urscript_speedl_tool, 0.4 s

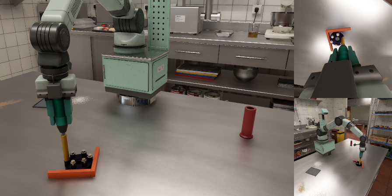R -237 315 650, 0 100 1, -99 0 -15, 33. Camera 480, 0 36 93, 100 0 0

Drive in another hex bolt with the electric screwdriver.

speedl(in_tool([0.005, -0.001, -0.043, 0.00, 0.00, 0.00]), a=5)
rq_move(255)
